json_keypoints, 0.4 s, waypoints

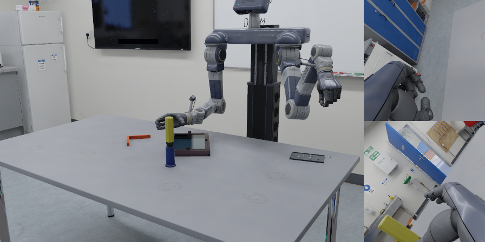R 589 -146 173, 87 50 0, 50 -86 7, 96, tips 15 -12 123, 21 104 125, 4 107 125, -12 107 122, -28 105 102. L 419 494 280, 0 0 -100, -82 -58 0, 2, tips 17 -35 106, 18 -59 108, 6 -43 74, -10 -40 66, -21 -39 59. Base. Camera 1922 901 602, -78 -58 -24, -59 81 -2
{"right": {"points": [484.7, -205.9, 173.4, 559.9, -95.9, 169.5, 617.6, -196.3, 177.2], "thumb": [15.3, -12.3, 123.0], "index": [20.9, 104.1, 124.8], "middle": [4.2, 106.7, 124.9], "ring": [-12.5, 107.1, 121.6], "little": [-28.0, 104.7, 102.0]}, "left": {"points": [418.7, 494.0, 400.4, 409.9, 487.6, 280.4, 427.5, 500.1, 280.3], "thumb": [17.4, -34.9, 106.5], "index": [18.4, -59.5, 107.8], "middle": [6.4, -43.5, 74.4], "ring": [-9.6, -39.9, 66.0], "little": [-21.2, -39.2, 59.2]}, "base": [0.0, 0.0, 0.000]}

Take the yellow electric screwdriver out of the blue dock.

{"right": {"points": [618.2, -117.9, 168.8, 693.4, -7.9, 164.9, 751.1, -108.2, 172.6], "thumb": [15.7, -11.6, 122.9], "index": [21.1, 106.1, 124.0], "middle": [4.3, 106.8, 124.8], "ring": [-12.3, 106.5, 121.4], "little": [-27.9, 104.7, 102.1]}, "left": {"points": [418.8, 494.0, 400.2, 410.1, 487.6, 280.3, 427.7, 500.1, 280.2], "thumb": [17.4, -34.9, 106.6], "middle": [6.4, -43.6, 74.6], "ring": [-9.7, -39.9, 66.1], "little": [-21.1, -39.2, 59.2]}, "base": [0.1, 0.0, 0.000]}
